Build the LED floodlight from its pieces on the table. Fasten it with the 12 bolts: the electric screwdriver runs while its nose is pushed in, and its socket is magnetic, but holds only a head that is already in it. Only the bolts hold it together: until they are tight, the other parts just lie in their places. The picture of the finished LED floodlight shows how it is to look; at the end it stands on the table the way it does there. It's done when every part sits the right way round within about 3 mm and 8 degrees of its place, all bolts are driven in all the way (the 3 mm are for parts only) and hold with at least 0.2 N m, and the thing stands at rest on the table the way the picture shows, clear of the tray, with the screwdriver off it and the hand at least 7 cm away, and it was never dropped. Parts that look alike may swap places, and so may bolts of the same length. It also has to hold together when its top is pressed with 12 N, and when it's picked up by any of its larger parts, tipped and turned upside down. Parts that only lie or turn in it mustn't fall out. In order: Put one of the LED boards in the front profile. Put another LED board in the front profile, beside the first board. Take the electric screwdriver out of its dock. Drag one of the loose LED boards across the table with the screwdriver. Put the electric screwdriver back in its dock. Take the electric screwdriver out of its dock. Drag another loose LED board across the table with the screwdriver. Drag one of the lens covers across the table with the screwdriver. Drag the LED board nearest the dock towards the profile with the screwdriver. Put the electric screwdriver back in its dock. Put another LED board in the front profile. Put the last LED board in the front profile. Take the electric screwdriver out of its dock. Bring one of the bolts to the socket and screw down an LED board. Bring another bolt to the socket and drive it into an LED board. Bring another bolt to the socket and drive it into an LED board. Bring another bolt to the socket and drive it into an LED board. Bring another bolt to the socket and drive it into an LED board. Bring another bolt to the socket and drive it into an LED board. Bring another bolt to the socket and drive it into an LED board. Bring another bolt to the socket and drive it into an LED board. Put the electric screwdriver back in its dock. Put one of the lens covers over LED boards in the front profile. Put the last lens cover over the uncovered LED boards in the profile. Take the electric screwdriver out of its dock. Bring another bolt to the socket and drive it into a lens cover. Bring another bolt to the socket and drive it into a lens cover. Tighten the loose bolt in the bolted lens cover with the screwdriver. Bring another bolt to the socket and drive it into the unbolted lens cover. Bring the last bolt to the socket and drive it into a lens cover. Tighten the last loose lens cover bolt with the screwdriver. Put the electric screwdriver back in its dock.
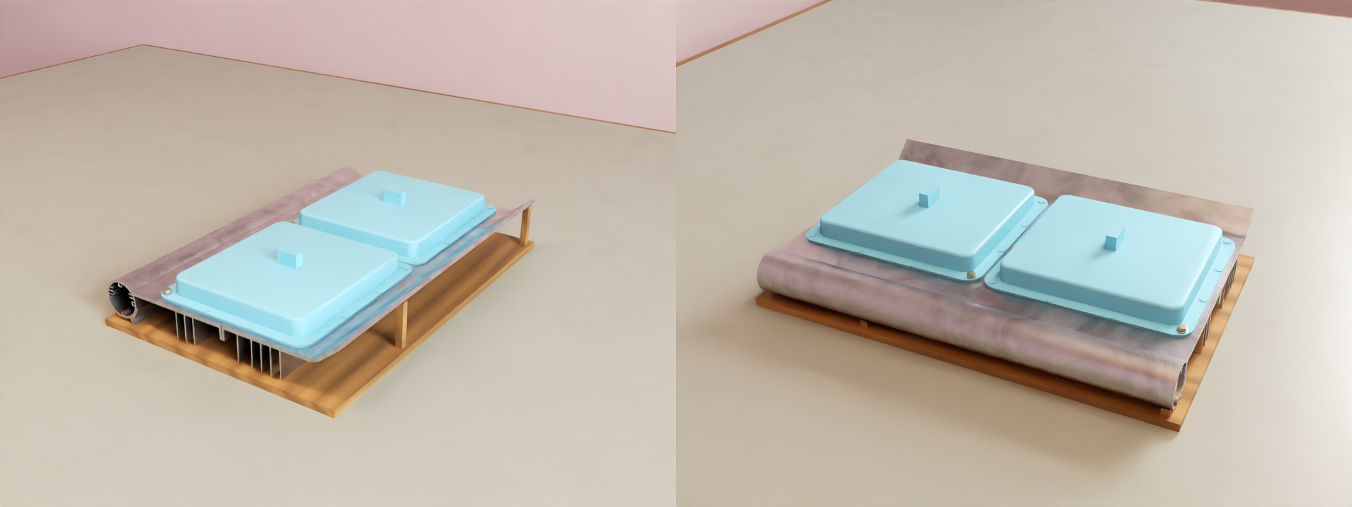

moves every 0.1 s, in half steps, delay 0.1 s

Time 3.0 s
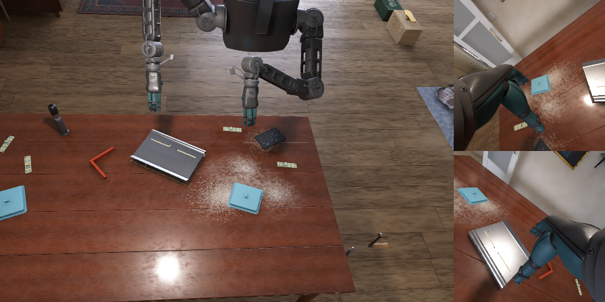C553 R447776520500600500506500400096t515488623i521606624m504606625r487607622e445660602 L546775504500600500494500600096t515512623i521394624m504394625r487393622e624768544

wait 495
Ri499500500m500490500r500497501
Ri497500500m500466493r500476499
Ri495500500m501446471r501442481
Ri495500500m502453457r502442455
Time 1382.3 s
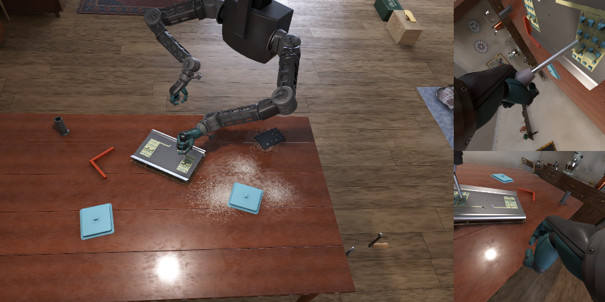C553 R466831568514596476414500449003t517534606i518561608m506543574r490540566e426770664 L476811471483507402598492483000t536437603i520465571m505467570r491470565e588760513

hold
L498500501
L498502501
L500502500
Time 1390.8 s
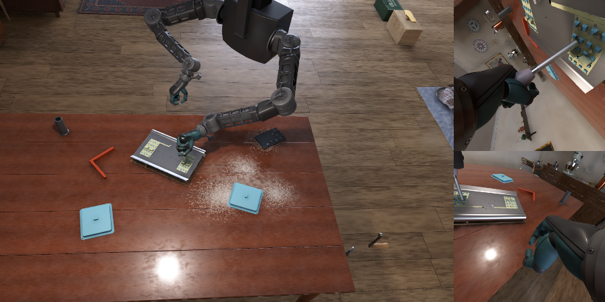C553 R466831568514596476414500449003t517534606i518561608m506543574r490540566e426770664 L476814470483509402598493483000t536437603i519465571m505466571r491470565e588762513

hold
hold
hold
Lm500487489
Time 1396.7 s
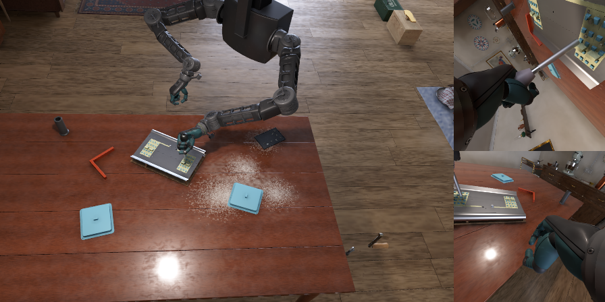C553 R466831568514596476414500449003t517534606i518561608m506543574r490540566e426770664 L479807469486512402599498485000t536437603i520465571m505466571r491469565e592758512

L566494492542478536500
L578524501548474542500e565518503
L581546511551472543500
L578550519551474543500
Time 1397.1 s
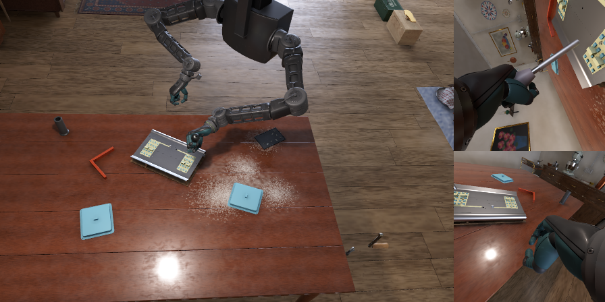C553 R466831568514596476414500449003t517534606i518561608m506543574r490540566e426770664 L491807468494536407597523502000t536437603i520465571m505466571r491469565e603760512

L576556527551474543500
L569558531547474541500e556518515
L551550527538480532500
L531534520526486522500
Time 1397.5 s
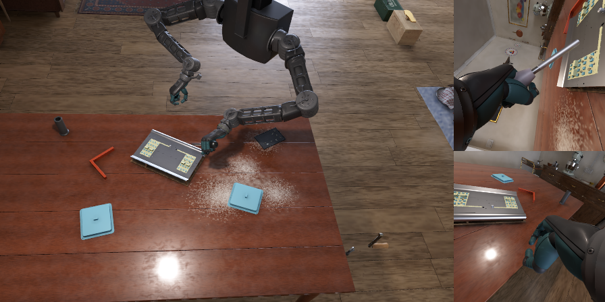C553 R466831568514596476414500449003t517534606i518561608m506543574r490540566e426770664 L509822475493568427581547536000t536437603i520465571m505466571r491469565e618766516

L514516509515492510500
L504504503
hold
hold
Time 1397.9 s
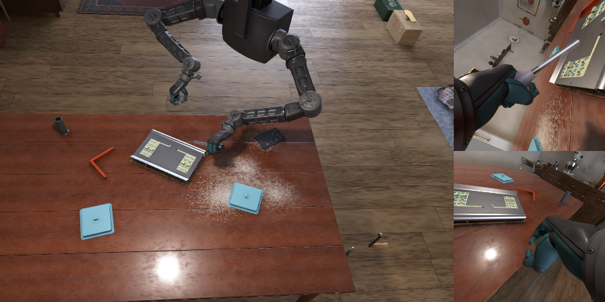C553 R466831568514596476414500449003t517534606i518561608m506543574r490540566e426770664 L512825477492573433575549544000t536437603i520465571m505466571r491469565e620767517

hold
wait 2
B500500501
B500500507
B500500515
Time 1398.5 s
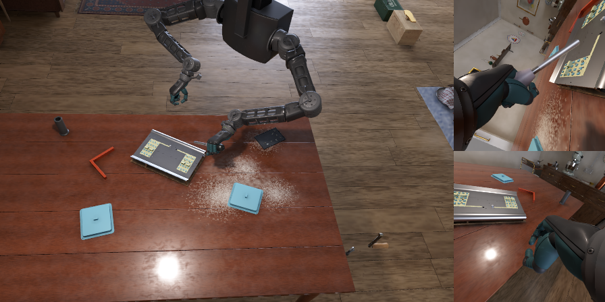C553 R466831568514596476414500449003t517534606i518561608m506543574r490540566e426770664 L512825477492573433575549544000t536437603i520465571m505466571r491469565e620767517

Lm500487489 B500500525
B500500534
B500500542
L500498500 B500500550
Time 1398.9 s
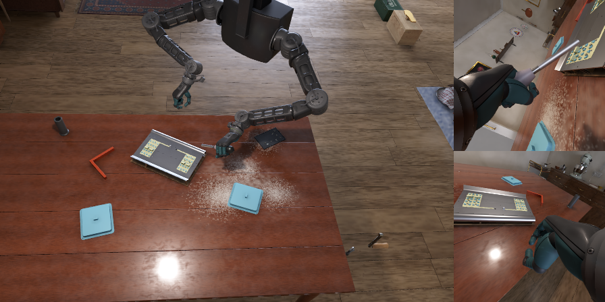C553 R472831561516596477418500442003t517534606i518561608m506543574r490540566e424770655 L526825474498573432571549550000t536437603i520465571m506466571r491469565e628767521

B500500557
B500500563
B500500569
B500500574
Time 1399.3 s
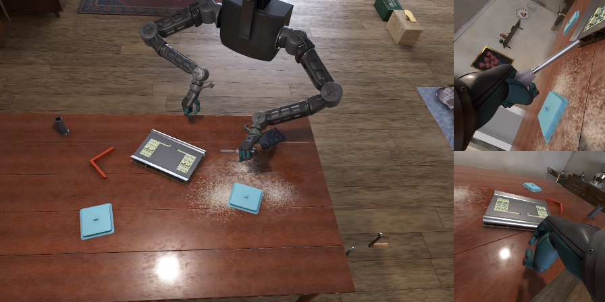C553 R488831547520596480430500429003t517534606i518561608m506543574r490540566e424770632 L556825471510573433561549562000t536437603i520465571m506466571r491469565e647767535

B500500577
B500500580
B500500582
B500500582
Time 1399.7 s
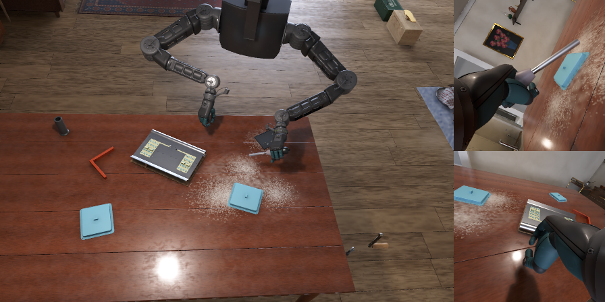C553 R511831533524596486448500414003t517534606i518561608m506543574r490540566e429770602 L595825475525573437545549575000t536437603i520465571m506466571r491469565e669767558

Lm500487488 B500500581
B500500580
B500500578
Lr498488487 B500500574
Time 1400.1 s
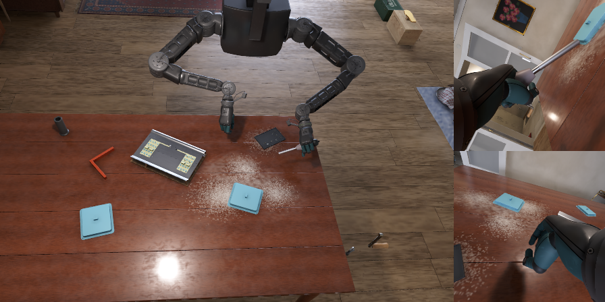C553 R538831525526596492471500404003t517534606i518561608m506543574r490540566e442770572 L634825489540573445526549583000t536437603i520465571m506467570r491469565e685767588

L500498500500500500500 B500500569
B500500564
B500500558
B500500551
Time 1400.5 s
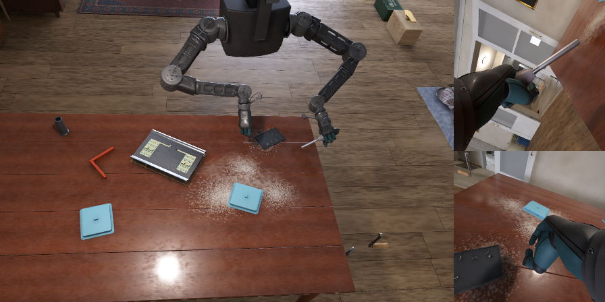C553 R565831524527596498493500400003t517534606i518561608m506543574r490540566e463770545 L666825510551573455507549587000t536437603i520465571m506467570r491470565e695767622

B500500543
Lr499488487 B500500535
B500500526
B500500517
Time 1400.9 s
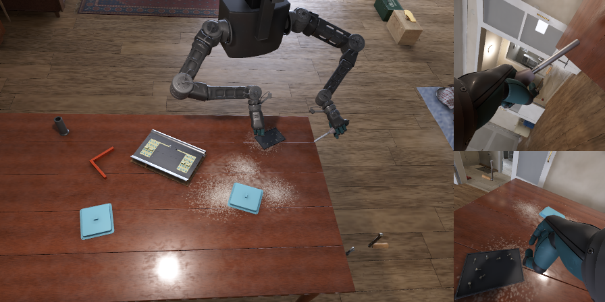C553 R577831526528596501504500400003t517534606i518561608m506543574r490540566e474770535 L679825523556573461497549587000t536437603i520465571m506467570r491470565e696767637

hold
hold
hold
hold
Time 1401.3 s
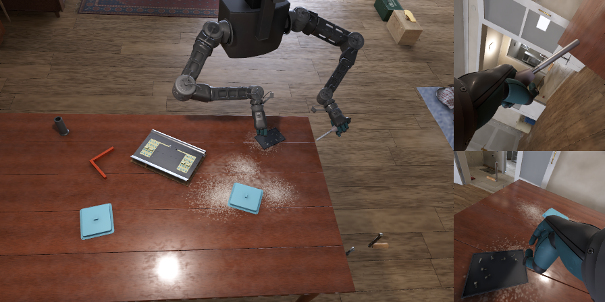C553 R578831526528596501505500400003t517534606i518561608m506543574r490540566e475770534 L681825524556573461496549587000t536437603i520465571m506467570r491470565e696767638

Lm500487489
hold
hold
Lr500488487
hold
hold
L500500500500500500500
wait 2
